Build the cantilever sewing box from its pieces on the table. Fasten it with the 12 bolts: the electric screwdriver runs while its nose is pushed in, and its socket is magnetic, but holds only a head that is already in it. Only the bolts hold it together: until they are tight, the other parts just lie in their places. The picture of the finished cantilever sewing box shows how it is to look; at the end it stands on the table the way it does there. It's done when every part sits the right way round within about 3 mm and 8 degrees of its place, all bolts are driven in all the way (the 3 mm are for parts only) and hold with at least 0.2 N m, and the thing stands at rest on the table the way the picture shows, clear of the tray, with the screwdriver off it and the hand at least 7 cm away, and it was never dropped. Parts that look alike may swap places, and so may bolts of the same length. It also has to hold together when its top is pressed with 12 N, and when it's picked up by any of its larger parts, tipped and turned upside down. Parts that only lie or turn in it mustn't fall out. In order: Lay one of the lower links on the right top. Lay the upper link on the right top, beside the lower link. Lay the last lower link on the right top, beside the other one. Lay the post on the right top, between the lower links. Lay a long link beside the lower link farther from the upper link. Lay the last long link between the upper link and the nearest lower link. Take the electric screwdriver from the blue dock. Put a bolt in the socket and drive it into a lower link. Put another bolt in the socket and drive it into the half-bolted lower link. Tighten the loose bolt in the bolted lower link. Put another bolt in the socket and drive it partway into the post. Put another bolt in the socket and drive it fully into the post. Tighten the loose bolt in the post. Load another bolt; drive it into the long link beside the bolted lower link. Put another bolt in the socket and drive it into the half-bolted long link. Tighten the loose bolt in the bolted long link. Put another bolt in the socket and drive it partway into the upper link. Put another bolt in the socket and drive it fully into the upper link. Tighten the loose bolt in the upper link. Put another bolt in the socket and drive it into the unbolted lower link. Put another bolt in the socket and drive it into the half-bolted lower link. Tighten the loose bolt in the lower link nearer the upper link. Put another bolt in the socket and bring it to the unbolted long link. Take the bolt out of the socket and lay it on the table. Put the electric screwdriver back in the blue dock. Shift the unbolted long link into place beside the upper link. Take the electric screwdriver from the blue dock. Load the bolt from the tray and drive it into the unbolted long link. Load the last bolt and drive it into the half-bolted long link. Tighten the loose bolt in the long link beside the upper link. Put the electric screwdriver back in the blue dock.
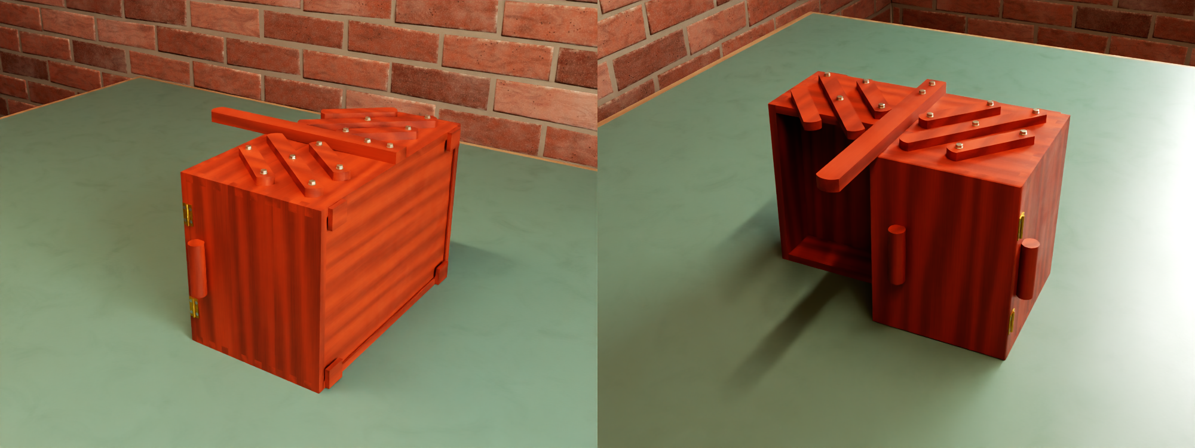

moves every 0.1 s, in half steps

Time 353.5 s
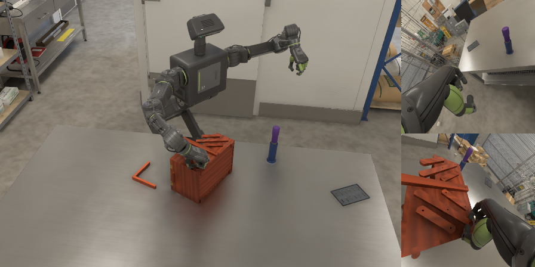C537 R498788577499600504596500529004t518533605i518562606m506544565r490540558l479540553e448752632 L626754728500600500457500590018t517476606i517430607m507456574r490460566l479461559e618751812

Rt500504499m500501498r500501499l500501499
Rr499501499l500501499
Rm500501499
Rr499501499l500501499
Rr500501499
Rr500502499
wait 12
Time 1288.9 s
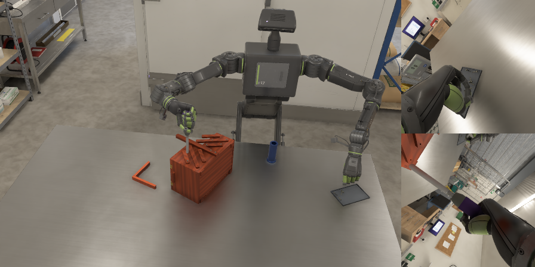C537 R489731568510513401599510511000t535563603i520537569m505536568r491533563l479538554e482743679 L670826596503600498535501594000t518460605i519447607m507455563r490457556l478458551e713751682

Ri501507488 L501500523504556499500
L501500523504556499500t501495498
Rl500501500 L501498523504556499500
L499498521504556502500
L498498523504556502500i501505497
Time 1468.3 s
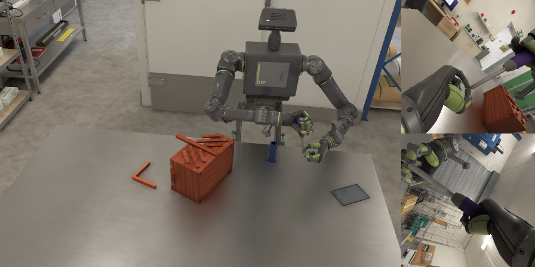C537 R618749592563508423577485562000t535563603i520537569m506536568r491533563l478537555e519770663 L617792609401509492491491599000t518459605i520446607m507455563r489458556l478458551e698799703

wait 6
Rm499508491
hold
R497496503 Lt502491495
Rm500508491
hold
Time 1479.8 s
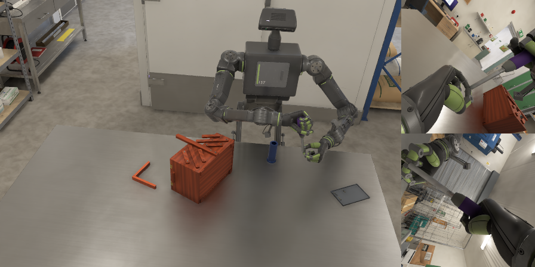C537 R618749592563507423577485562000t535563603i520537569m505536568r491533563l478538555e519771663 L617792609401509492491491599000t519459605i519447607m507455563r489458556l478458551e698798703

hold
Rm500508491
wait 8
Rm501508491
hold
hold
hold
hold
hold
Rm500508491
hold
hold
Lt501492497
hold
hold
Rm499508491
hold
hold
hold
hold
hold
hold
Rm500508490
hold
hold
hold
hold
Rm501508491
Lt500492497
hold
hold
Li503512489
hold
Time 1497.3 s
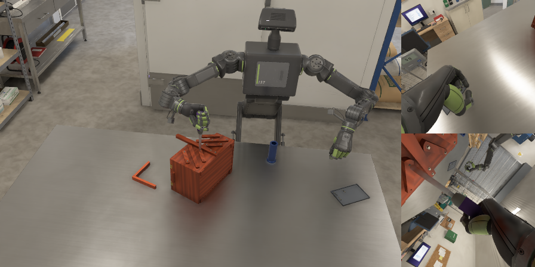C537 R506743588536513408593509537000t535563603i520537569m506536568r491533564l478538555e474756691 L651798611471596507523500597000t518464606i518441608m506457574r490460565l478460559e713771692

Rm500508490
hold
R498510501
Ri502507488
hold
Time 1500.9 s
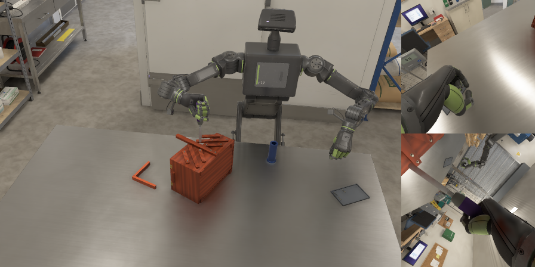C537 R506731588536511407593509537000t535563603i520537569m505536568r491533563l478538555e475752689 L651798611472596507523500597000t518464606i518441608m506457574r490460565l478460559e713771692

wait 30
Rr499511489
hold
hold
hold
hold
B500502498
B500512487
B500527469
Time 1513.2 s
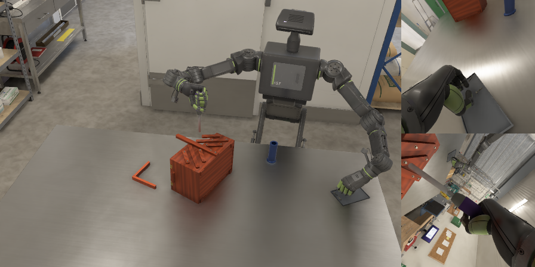C537 R502731606516511402598508517000t535563603i520537569m506536568r491532563l478538555e492752711 L668829584497599510597501522000t518464606i518441608m506457574r490460565l478460559e709778653

L500502510500490503500
Ri502507489 L502502512498488501500
L502504512498488501500
L502504512500488503500
L502502512500488503500
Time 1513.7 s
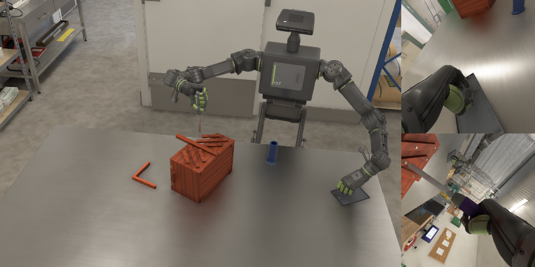C537 R502731606516511402598508517000t535563603i520537569m506536568r491532563l478538555e492752711 L668830587494599509594503533000t518464606i518441608m506457574r490460565l478460559e714780658

L502502512498490501500
Rr499511490 L499502511498490501500
L502504512500488503500
L502504512500488503500
L500506510498492501500
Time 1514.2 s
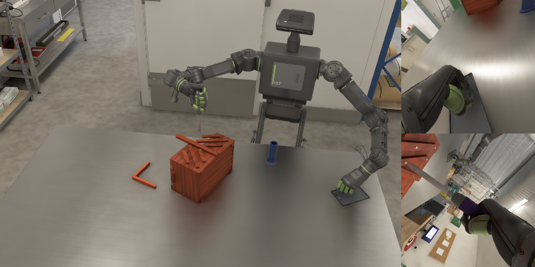C537 R502731606516511402598508517000t535563603i520537569m506536568r491533564l478538555e492752711 L668831589492599508591504542000t518464606i518441608m506457574r490460565l478460559e718781663

Ri501508489 L501506507500494500500
L501508504
Rr499510489 L501506502
Rm499508491 L501504502
L501502502
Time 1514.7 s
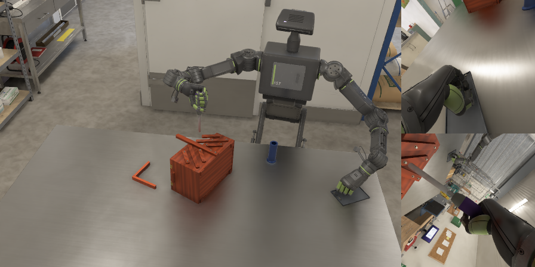C537 R502731606516511402598508517000t535563603i520537569m505536568r491533564l478538555e492752711 L668834590492599508590504544000t518464606i518441608m506457574r490460565l478460559e719782664

L501502502
L501504502
hold
Rm500508491r499510488 L501498502t500500501
hold
hold
Lt500501501
hold
Rm501508491
hold
Lt499501501
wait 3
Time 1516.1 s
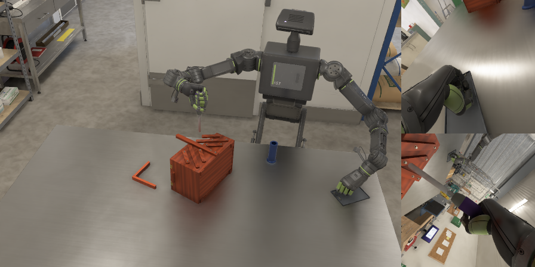C537 R502731606516511402598508517000t535563603i520537569m506536568r491533564l478538555e492752711 L668834590492599508590504544000t517464606i518441608m506457574r490460565l478460559e719782664

Rm500508490 L501502502498498501500
Ri501507488 Lt500501500i500501500
L501504502t500498499i500503499m500500499
Lt501496498i501505498m500500497r500500497l501500498
Lt501495498i501506497
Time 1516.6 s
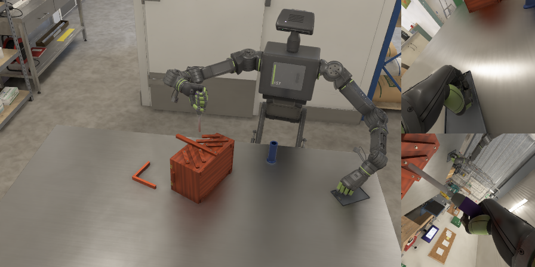C537 R502731606516511402598508517000t535563603i520537569m506536568r491533563l478538555e492752711 L668834589491599507589505545000t518462605i519444607m506457573r490460565l478460559e719782665

Lt501495498m500500497l501499497
Lt500497499i500502499m500500497r500500497l501500498
L500500503m500500497l500500498
Li500502499m500500497r500500497l500500498
Lt500497499i500503499m500500497r500499497l500500498
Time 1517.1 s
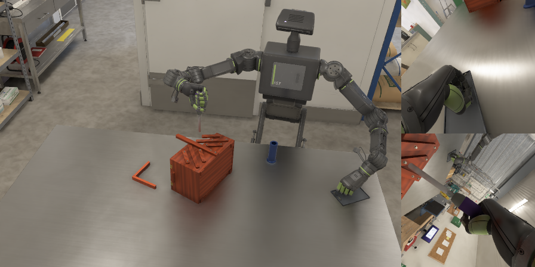C537 R502731606516511402598508517000t535563603i520537569m506536568r491533563l478538555e492752711 L668835589491599507589505545000t518460604i519446606m507457568r490460561l479460555e719782665

Lm500500497l500499498
Lm500500497r500499497l500499498
Ri501508489 Lm500500497l500499498
Lt500496499i500504499m500499498r500499498l500499498
Rm499508491
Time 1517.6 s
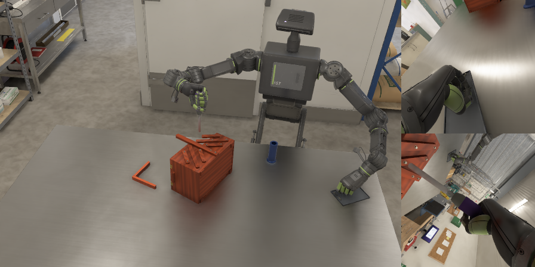C537 R502731606516511402598508517000t535563603i520537569m506536568r491533563l478538555e492752711 L668835589491599507589505545000t518460604i519446606m507457564r490459557l478459552e719782665

Li501504499m500499499r500499499
Lm500499499r500499499
Rm500508491 Li501504498
hold
hold
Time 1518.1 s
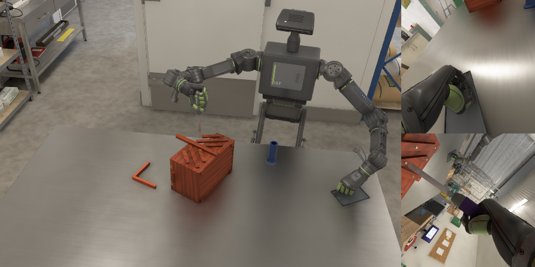C537 R502731606516511402598508517000t535563603i520537569m505536568r491533563l478538555e492752711 L668834589491599507589505545000t518460605i519447607m507455563r490457556l478458551e719782665

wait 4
Rr500510489 L501498502
Rm501508491 L501494502t501496498
L501488502
L500478503500502500500t501495498
L495464509500510500500
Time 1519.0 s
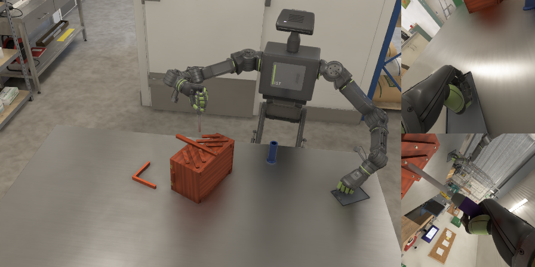C537 R502731605516511402598508517000t535563603i520537569m506536568r491533563l478538555e492752711 L668833590491599508590504544000t518460605i519447607m507455563r490457556l478458551e719781664

L487452516500522500500
L478462526499536498500
Rm500508491 L470482535499548498500
Rr499510489 L465494539502556499500
L465498539502558499500
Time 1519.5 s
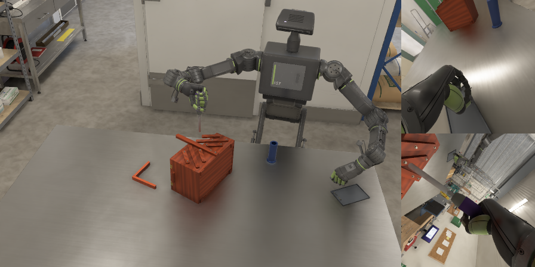C537 R502731606516511402598508517000t535563603i520537569m506536568r491533563l478538555e492752711 L662826597495599509599504510000t518459605i519446607m507455563r490457556l478458551e716780660

L463502541500558497500
L465502542499556498500
L466500541499556498500
L466500541500556497500
L463500541500556497500
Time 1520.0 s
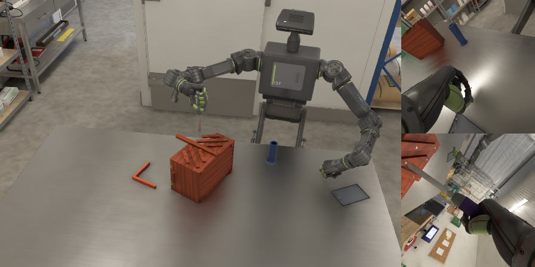C537 R502731606516511402598508517000t535563603i520537569m506536568r491533563l478538555e492752711 L652826608503600509590501457000t518459605i519446607m507455563r490457556l478458551e707781654

L463500541502556499500
L465504542502556499500
L468508540499554498500
Rm499508491 L477518532499540498500
L488526517502522499500
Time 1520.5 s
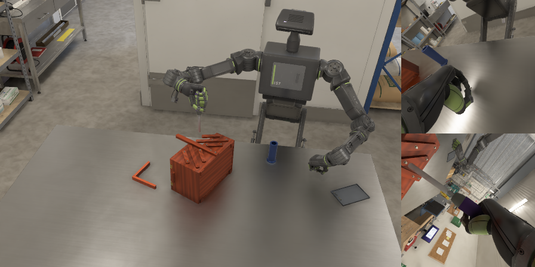C537 R502731606516511402598508517000t535563603i520537569m505536568r491533563l478538555e492752711 L643829617508599506560500420000t518459605i519446607m507455563r490457556l478458551e697783650

L496528508
L501524504500502500500
Rm500508491 L501514502t500498499i500502499
L501506502t500501500i500499500
Lt500503500i500497500
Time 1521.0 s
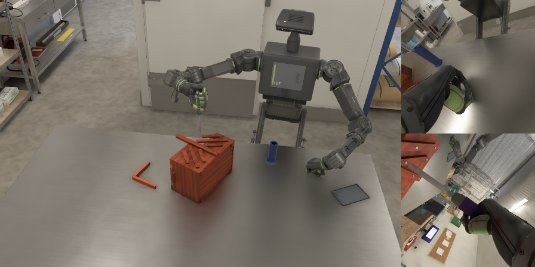C537 R502731606516511402598508517000t535563603i520537569m505536568r491533563l478538555e492752711 L643834618509599506557500418000t518459605i519446607m507455563r490457556l478458551e695784650

Lt500504500i500496500
Lm500501503r500501502l500501501
Lt500502501i499498501m500501507r500503503l500501503
Rm501508491 Lt500502501m500502507r500502506
Lm500501507r500501504l501502506
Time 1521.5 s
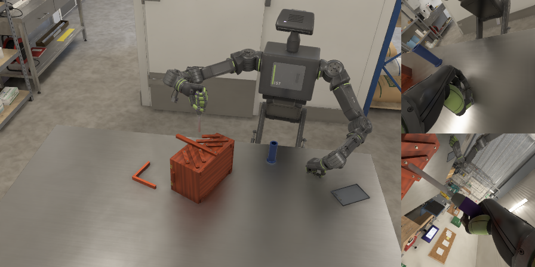C537 R502731606516511402598508517000t535563603i520537569m505536568r491533563l478538555e492752711 L643835618509599506557500418000t518464606i519442608m507456568r490460559l478459553e695784650

Rr499510489 Li500499500m500500502r500500503l501500503
Lm500500502r500500502l500500503
Lm500500502r500500502l500500502
Lr500500502l500500502
Lm500500502r500500502
Rm500508491 Lm500499502r500500502l501500501
Lr500500502
hold
Ll500501501
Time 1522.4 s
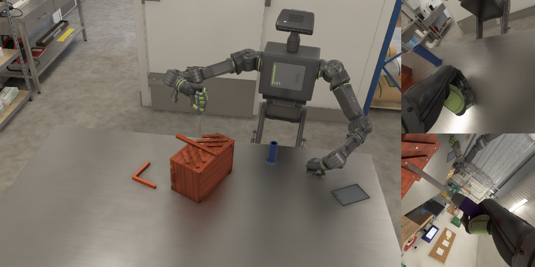C537 R502731606516511402598508517000t535563603i520537569m506536568r491533563l478538555e492752711 L643834618509599506557500418001t518465607i519441608m507456575r490460566l479461560e695784650

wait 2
Ri502507489 L501496502
L501494502
L501490502
L503480500e505488493
Rm499508491 L504474502498488501500
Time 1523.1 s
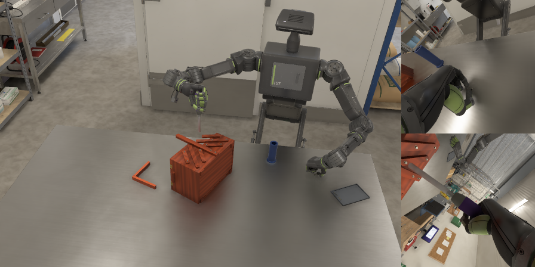C537 R502731606516511402598508517000t535563603i520537569m506536568r491533563l478538555e492752711 L643832618509599506557500418001t518465607i519441608m507456575r490460566l479461560e696783650

L505476503498460504500
L508484504497436505500
L509492505495426507500
L509496505495426507500
Ri501508489m500508491 L509496505495426507500
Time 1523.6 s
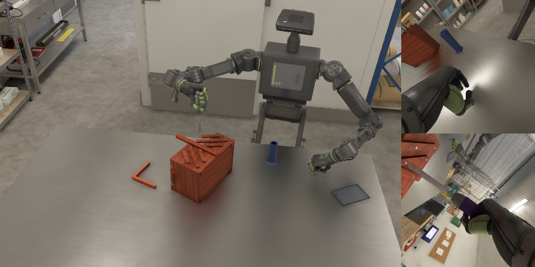C537 R502731606516511402598508517000t535563603i520537569m505536568r491533563l478538555e492752711 L644829619502600505591501459001t518465607i519441608m507456575r490460566l479461560e711785660

L507498505495424507500
L507498505496424508500
L507498505496424508500
L508498506496424508500
L508500506499424508500
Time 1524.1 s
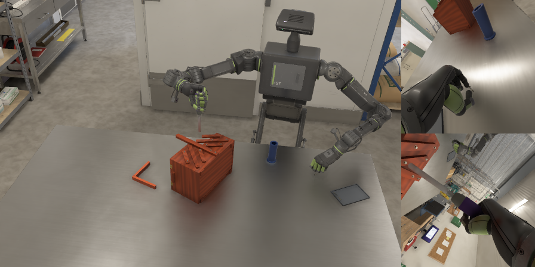C537 R502731606516511402598508517000t535563603i520537569m505536568r491533563l478538555e492752711 L645829620493600499593507535001t518465607i519441608m507456575r490460566l479461560e727783675

Rm501508491 L507500505502426509500
L505498503503426510500
L505498503503424510500
L505498506503424510500e477558548
L507500505505426512500
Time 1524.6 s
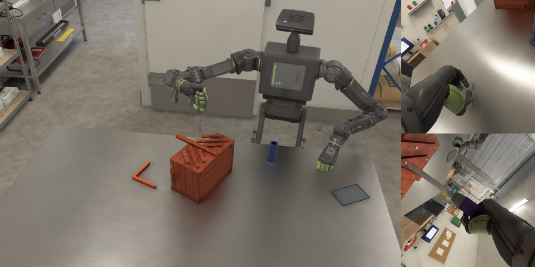C537 R502731606516511402598508517000t535563603i520537569m506536568r491533563l478538555e492752710 L646829620485599494548512587001t518465607i519441608m507456575r490460566l479461560e729789687

L508500504507424512500
L508500504509424514500
L507500505509424514500
L507502505509426514500
Rm500508491 L505502506507428512500
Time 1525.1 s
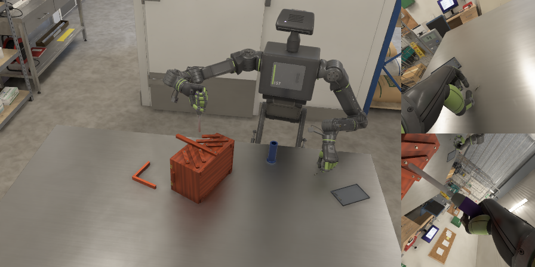C537 R502731606516511402598508517000t535563603i520537569m506536568r491533563l478538555e492752710 L648829621477597488480508598001t518465607i519441608m507456575r490460566l479461560e712808697

Ri501507489 L505502506509434511500
L504500507508446509500
L504500505505460506500
L503500503504474505500
L501500502503488503500
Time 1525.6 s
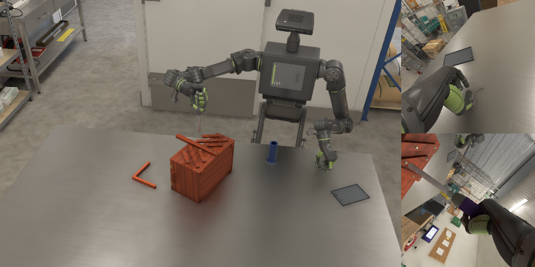C537 R502731606516511402598508517000t535563603i520537569m506536568r491533563l478538555e492752710 L648829621476596483445501583001t518465607i519441608m507456575r490460566l479461560e696816700

Rm499508491
L501500502502500499500
hold
hold
L501498502
hold
Rm500508491
hold
hold
Rm501508490
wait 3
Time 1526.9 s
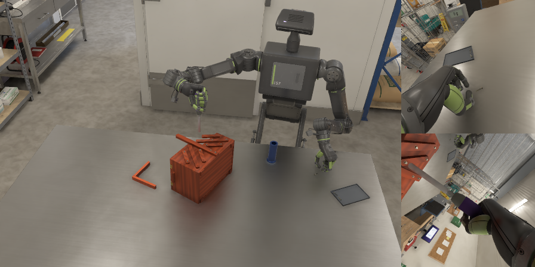C537 R502731606516511402598508517000t535563603i520537569m505536568r491533563l478538555e492752710 L648829621476596484443500582001t518465607i519441608m507456575r490460566l479461560e695816699

hold
hold
Rm500508491
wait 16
Rm499508491
hold
hold
hold
Rm500508491
hold
L500500500
L499502498497498500500
L496502498
L493504498499498498500
Rm501508491 L493504495499496498500
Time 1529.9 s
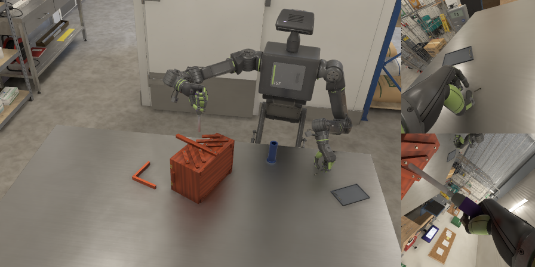C537 R502731606516511402598508517000t535563603i520537569m505536568r491533563l478538555e492752710 L647830621477596482442501582001t518465607i519441608m507456575r490460566l479461560e694817699

L495504497e494500492
L495504497497496500500
L495504497497496500500
L495504497499496498500
L495504497499496498500
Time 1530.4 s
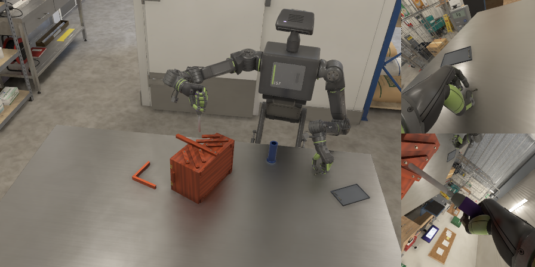C537 R502731606516511402598508517000t535563603i520537569m506536568r491533563l478538555e492752710 L645831619479596480439503579001t518465607i519441608m507456575r490460566l479461560e691817698

L493506498497496500500
L496506498
Rm500508491 L496508498500498500500
L499508498500498500500
L500506500
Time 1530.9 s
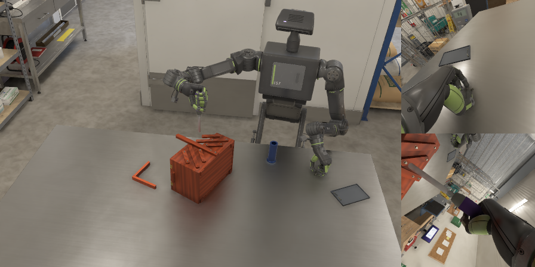C537 R502731606516511402598508517000t535563603i520537569m506536568r491533563l478538555e492752711 L643833618480596478437504578001t518465607i519441608m507456575r490460566l479461560e689818698

L501506502
L503504500
L504504502
L504504502
L501498502
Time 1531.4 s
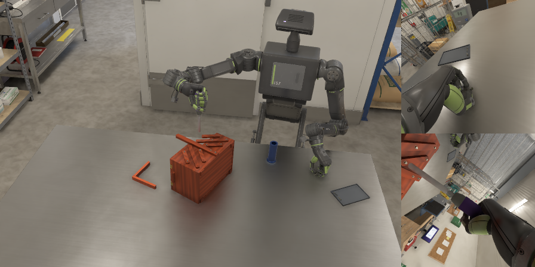C537 R502731606516511402598508517000t535563603i520537569m506536568r491533563l478538555e492752711 L643835618480595478437505578001t518465606i519441608m507456575r490460566l479461560e689818699

Rr500511489 Lt499500500
L503498500
hold
hold
Rm499508491
Rr499510489
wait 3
L503500503
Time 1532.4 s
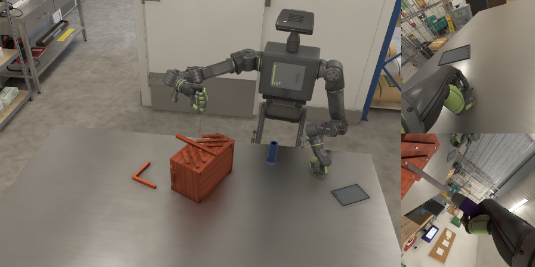C537 R502731606516511402598508517000t535563603i520537569m505536568r491533564l478538555e492752710 L644835618480596478437505578001t517464606i519441608m507456575r490460566l479461560e689818699

Rm500508491 L503502503
Li500501500
L503502503t500497499i500504498m500500498r500500499l500499498
Lt501493497i501507496m500500497r500500497l501500497
Rm501508491 L503502500t501491496i502508495m500500497l501500497
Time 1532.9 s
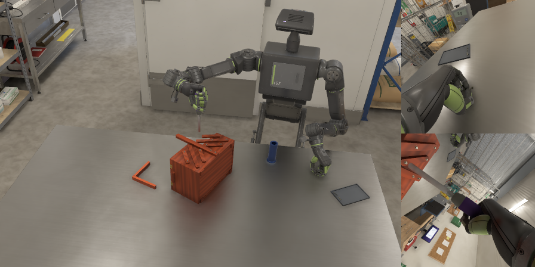C537 R502731606516511402598508517000t535563603i520537569m505536568r491533564l478538555e492752711 L644835619480596478437504578000t518460604i519446605m507456572r490460564l479461558e689818699

Li501506497m500500497r500500497l501500497
Lt500498499i500503499m500500497r500500497
Lm500500497l500500498
Lt500493497i501507497m500500497r500500497l500500498
Lt501492496i502508496m500500497l500500498
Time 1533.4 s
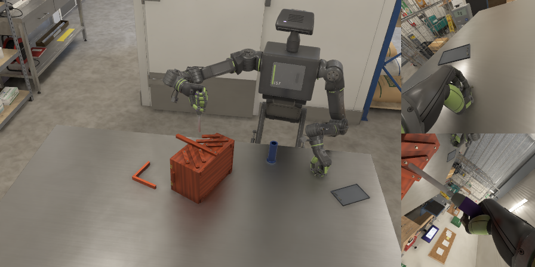C537 R502731606516511402598508517000t535563603i520537569m506536568r491533564l478538555e492752710 L644835618480596478437505578000t518460604i519446606m507456568r490460560l479461554e689818699

Lt501490495i502510495m500500497r500499497l500499498
Lt501489495m500500497l500499498
Rm500508490 Lt501489494m500500497
Li501510494r500499498l500499498
Lm500499498
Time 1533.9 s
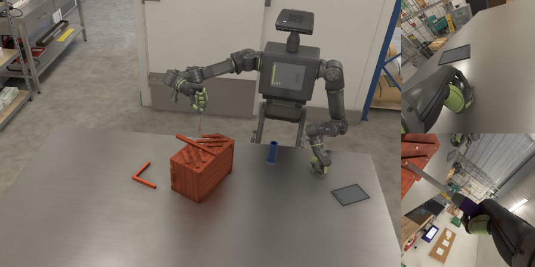C537 R502731606516511402598508517000t535563603i520537569m506536568r491533564l478538555e492752710 L644835618480596478437505578000t518459605i520447607m507456564r490459557l479459552e689818699

Rr499510489 Lr499499499l500499499
Lr499498499
hold
hold
Rm499508491
hold
hold
Lt502489494
hold
hold
Rm500508491
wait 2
Rm501508491
hold
